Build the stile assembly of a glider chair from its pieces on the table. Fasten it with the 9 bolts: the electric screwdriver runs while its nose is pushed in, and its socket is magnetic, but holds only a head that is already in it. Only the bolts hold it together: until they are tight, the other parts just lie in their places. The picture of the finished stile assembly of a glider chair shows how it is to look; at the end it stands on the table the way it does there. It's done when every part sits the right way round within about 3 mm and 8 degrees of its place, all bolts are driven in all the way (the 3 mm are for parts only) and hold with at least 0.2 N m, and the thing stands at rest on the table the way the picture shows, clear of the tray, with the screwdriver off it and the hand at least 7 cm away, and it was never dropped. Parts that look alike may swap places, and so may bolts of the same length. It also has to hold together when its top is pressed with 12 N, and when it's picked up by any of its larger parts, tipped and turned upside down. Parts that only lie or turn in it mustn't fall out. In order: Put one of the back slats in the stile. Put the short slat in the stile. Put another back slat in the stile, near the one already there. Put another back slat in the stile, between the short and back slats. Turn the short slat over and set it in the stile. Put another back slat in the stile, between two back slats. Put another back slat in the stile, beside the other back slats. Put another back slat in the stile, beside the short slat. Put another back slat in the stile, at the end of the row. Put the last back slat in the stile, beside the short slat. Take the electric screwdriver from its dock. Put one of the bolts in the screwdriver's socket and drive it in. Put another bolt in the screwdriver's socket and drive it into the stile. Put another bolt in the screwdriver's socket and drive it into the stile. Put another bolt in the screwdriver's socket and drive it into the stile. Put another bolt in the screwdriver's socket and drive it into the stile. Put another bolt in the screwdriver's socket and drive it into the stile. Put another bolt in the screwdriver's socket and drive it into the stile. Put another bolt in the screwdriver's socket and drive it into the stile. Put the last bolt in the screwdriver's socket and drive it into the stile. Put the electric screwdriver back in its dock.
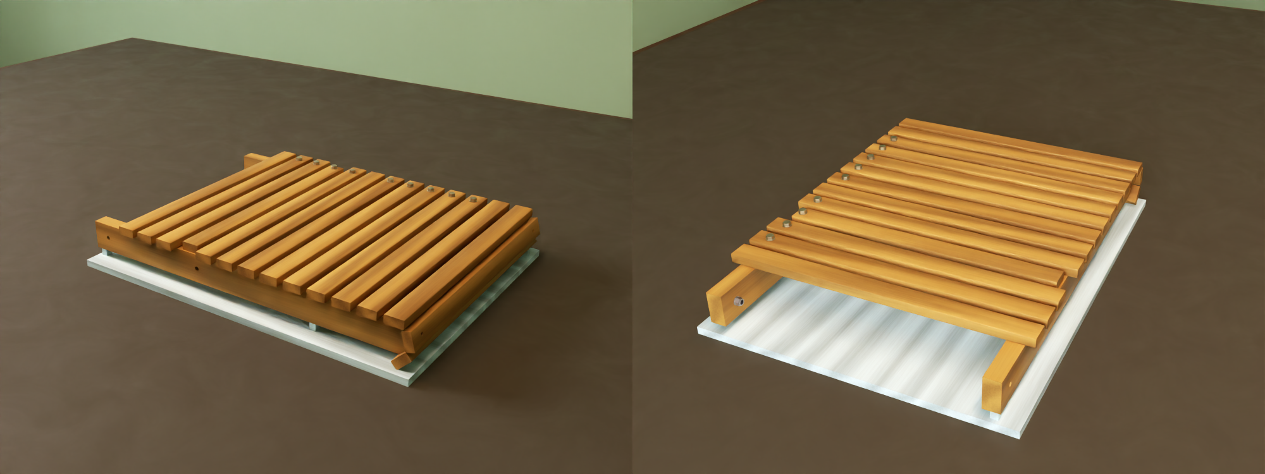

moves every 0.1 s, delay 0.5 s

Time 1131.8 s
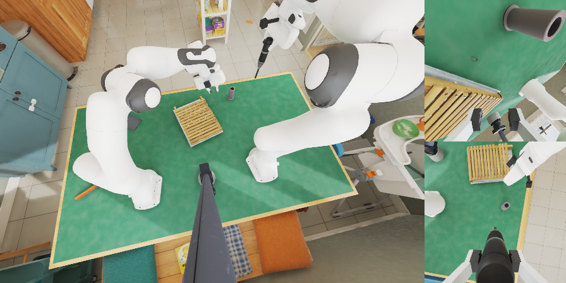C569 R565619420463592485463500593036e579557308 L503690411535584458586453478034e429600337

L501508500510515505500
L501509500509515506500
L501510500509515506500
L502510499509515506500
L501510500508515507500
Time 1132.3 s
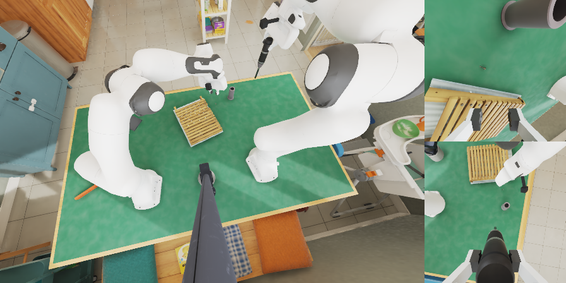C569 R565619420463592485463500593036e579557308 L504694411518594470578468446034e434599334

L501510500507516507500
L501512501507515507500
L501514501506513506500
L501518500505510505500
L501518500503507503500
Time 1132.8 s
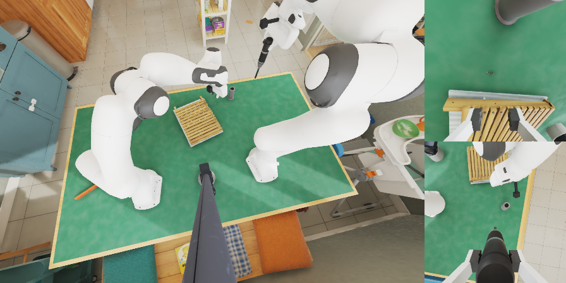C569 R565619420463592485463500593036e579557308 L504699411500598482561486422034e439600332

L500516500
L499511500
hold
hold
hold
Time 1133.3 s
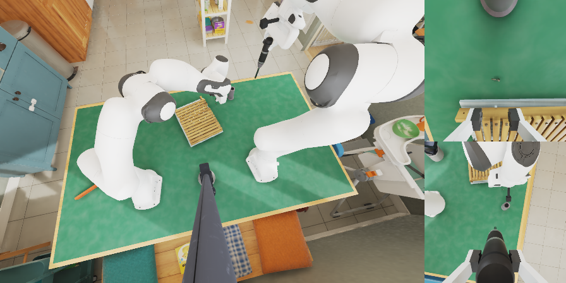C569 R565619420463592485463500593036e579557308 L505707411488599493543499410034e443603331

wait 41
L501502500501500501497
L501507500501500501496
L501513499500501500509e506508500
L500516500
L501515500500501500500
L501513500500501501497
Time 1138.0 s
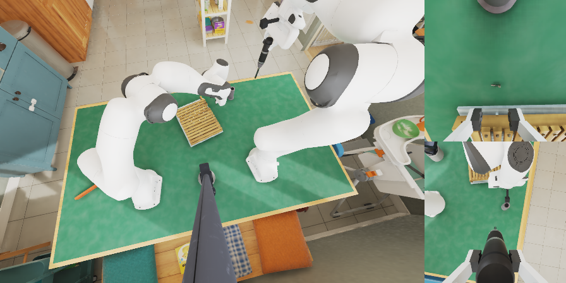C569 R565619420463592485463500593036e579557308 L505710411488599493543499410034e444605331

L501511500
L500508500
L499506500
L500503500
L500502500
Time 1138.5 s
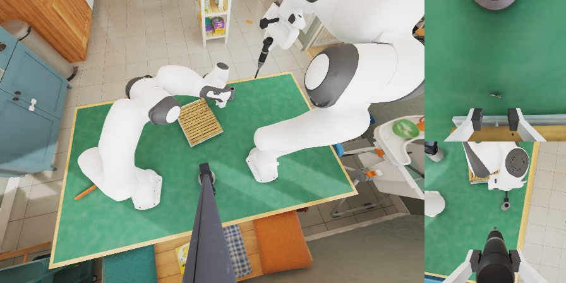C569 R565619420463592485463500593036e579557308 L505717411487599493542500409033e446610332

L500502500
L500502500
hold
hold
hold
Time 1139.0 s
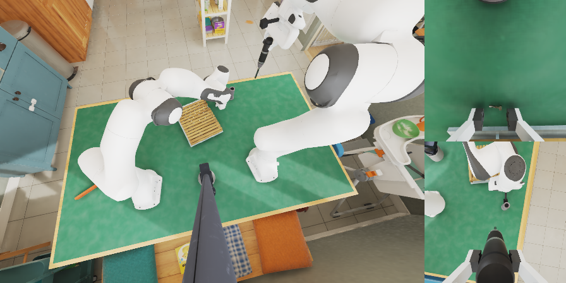C569 R565619420463592485463500593036e579557308 L505720411486599494542500409030e446611333

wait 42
L500500500500500500497
L500500500500500500496
hold
L500500500500500500497
hold
L500500500500500500497
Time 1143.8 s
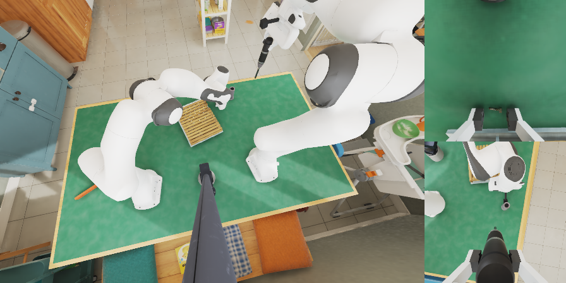C569 R565619420463592485463500593036e579557308 L505721411486599494542500409027e447612333

hold
L500500500500500500497
hold
L500500500500500500497
hold
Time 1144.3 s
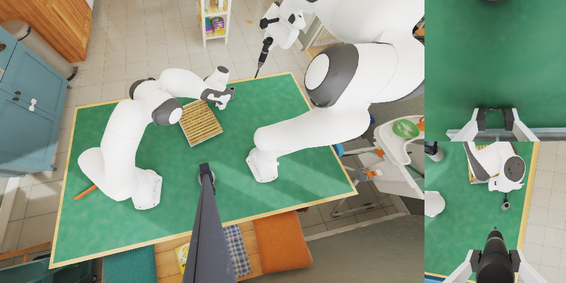C569 R565619420463592485463500593036e579557308 L505721411486599494542500409020e447612333

hold
L500500500500500500496
L500500500500500500509
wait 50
L500499499
L501498497
L505498491
L509499484
L511500478
L512500477
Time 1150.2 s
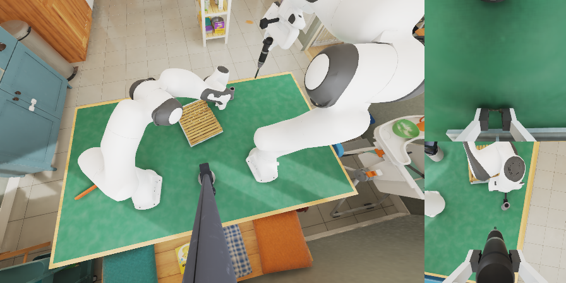C569 R565619420463592485463500593036e579557308 L505721411486599494542500409017e447612333

L513500476
L516499478
L517500480
L520500481
L521500484
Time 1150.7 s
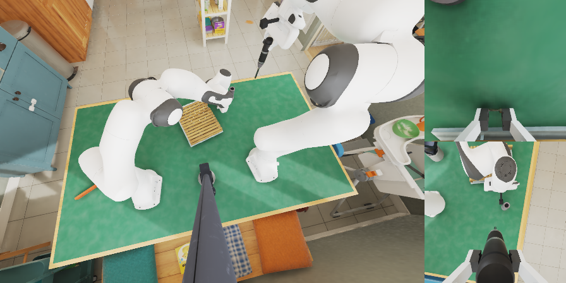C569 R565619420463592485463500593036e579557309 L510721402486599494542500409017e448608330

L523500487
L524500489
L525500490
L523500491
L519500493
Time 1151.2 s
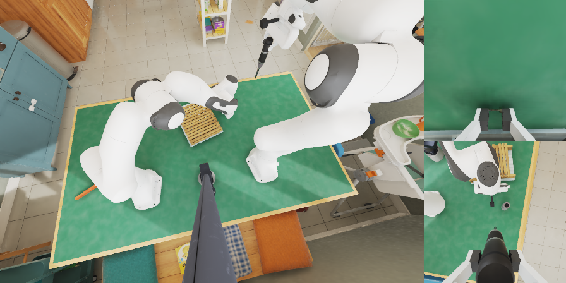C569 R565619420463592485463500593036e579557308 L519720392486599494542500409017e452607326

L513501495
L507501498
hold
L500501500
hold
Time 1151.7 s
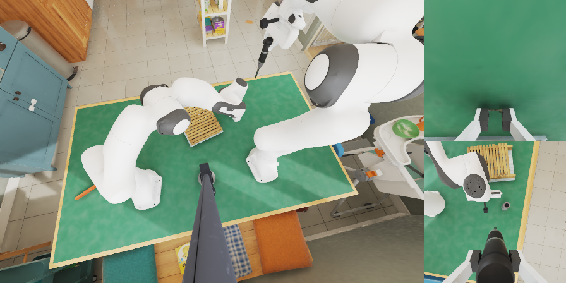C569 R565619420463592485463500593036e579557308 L531720387486599493542500409017e457612324

L500500500
hold
hold
hold
hold
L500500500500500500514
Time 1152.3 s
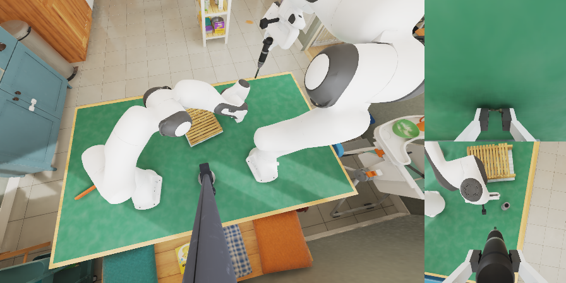C569 R565619420463592485463500593036e579557308 L533721386486599494542500409017e458613323

L500500500500500500513
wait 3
L500497500
L500493500500500500497
L500490500501498500509
L500490500501496500497
L500489500501493500500
L500486501502489499500
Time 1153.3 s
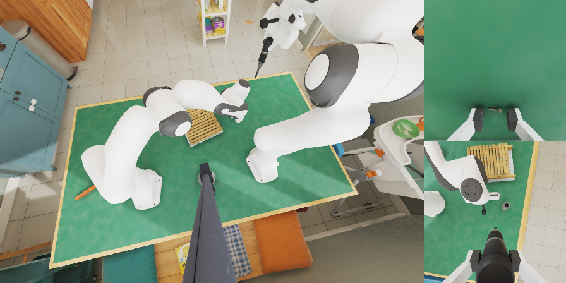C569 R565619420463592485463500593036e579557308 L533721386486599494542500409030e457613323

L500485501502485499497
L500486501502482500500
L501487501503481500497
L501488500503481500500
L500489501503481499497
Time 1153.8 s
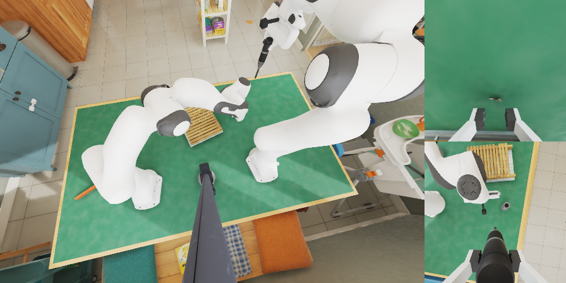C569 R565619420463592485463500593036e579557308 L533715386487599494549501413024e457608322

L500492501502481499500
L501494501502481499500
L500495501502481499500
L499497501502482499500
L500499501502482499500
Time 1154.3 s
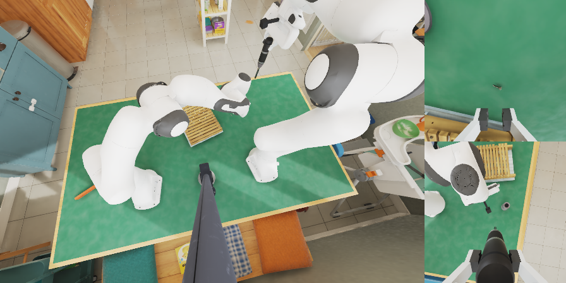C569 R565619420463592485463500593036e579557308 L533708387490599495576505435015e456604319

L500501501502481499504
L501502501502481499500
L500504501502481499500
L500506501502482499497
L500508500501482499500
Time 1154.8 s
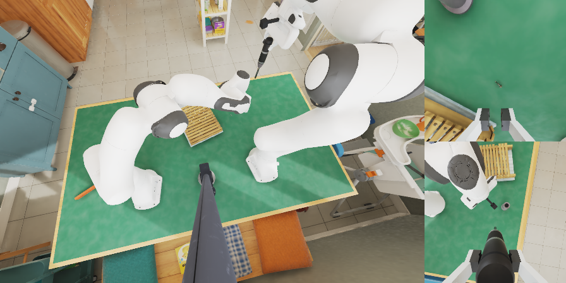C569 R565619420463592485463500593036e579557308 L533706387494600496594505466015e456601317

L500509501501481499500
L500511501501481499500
L501513500501482499500
L500512501501484499500e507506496
L500510501501487499500
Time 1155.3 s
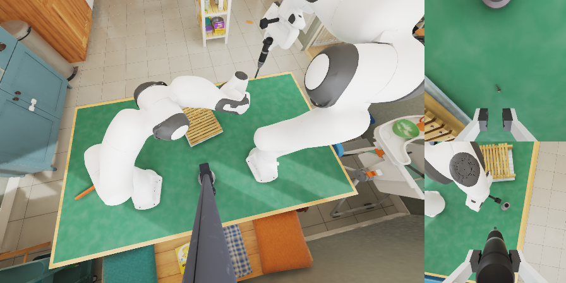C569 R565619420463592485463500593036e579557308 L533708388496600498600504501016e458602316

L500507501501491499500
L499506501501494499500
L500502500501497499500
L500501499500499500500
hold
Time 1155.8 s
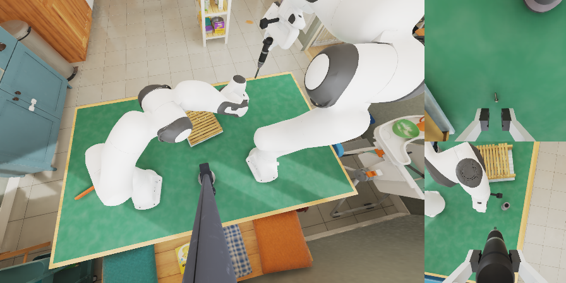C569 R565619420463592485463500593036e579557308 L533714388499600499594502534016e461605315

L500500501
hold
hold
hold
hold
